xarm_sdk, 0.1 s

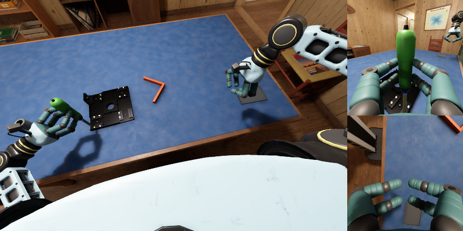R 366 -303 951, -3 26 -97, 99 11 0, 9, tips 19 -13 109, 19 13 109, -19 13 109, -19 -13 109. L 414 304 938, 63 -78 1, -78 -63 1, 22, tips 18 20 130, 19 -19 130, -19 -19 131, -19 19 131. Base. Camera 113 -14 1369, 43 -10 -90, -22 -97 0
right.set_servo_cartesian([366.5, -302.7, 951.4, 179.9, -15.0, 96.1])
right.set_gripper_position(70)
right.move_thumb(18.6, -12.6, 108.7)
right.move_index(18.6, 12.9, 109.0)
right.move_middle(-18.6, 12.9, 109.1)
right.move_ring(-18.6, -12.9, 109.0)
left.set_servo_cartesian([414.4, 304.2, 937.8, 24.4, -89.3, 104.7])
left.set_gripper_position(168)
left.move_thumb(18.3, 19.7, 130.0)
left.move_index(18.6, -18.6, 130.3)
left.move_middle(-18.6, -18.7, 130.5)
left.move_ring(-18.6, 19.5, 130.6)
base.move(0.0, 0.0, 0.0)

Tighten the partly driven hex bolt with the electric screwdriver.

right.set_servo_cartesian([366.4, -302.8, 951.3, 179.8, -15.0, 96.1])
right.set_gripper_position(69)
right.move_thumb(18.6, -12.3, 108.7)
right.move_index(18.6, 12.3, 109.0)
right.move_middle(-18.6, 13.4, 109.1)
right.move_ring(-18.6, -13.1, 108.6)
left.set_servo_cartesian([414.4, 304.2, 932.4, 38.1, -88.8, 91.0])
left.set_gripper_position(53)
left.move_thumb(18.2, -7.6, 116.9)
left.move_index(19.6, 19.0, 108.0)
left.move_middle(-17.6, 21.8, 104.2)
left.move_ring(-17.6, -23.2, 101.9)
base.move(0.0, -0.2, 0.0)
